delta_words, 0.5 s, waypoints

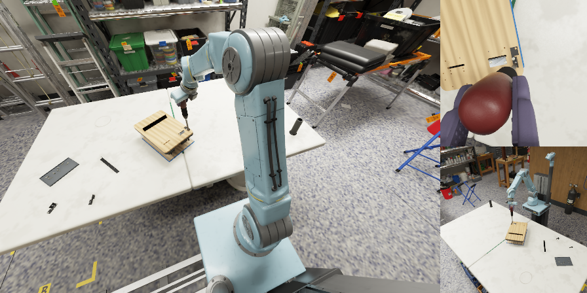R -166 407 605, -37 88 31, 65 1 76, 34. Base. Camera 697, 0 78 62, 100 0 0

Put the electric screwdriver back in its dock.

R up 2 near 1 tipaway 0 close 8 B500500500
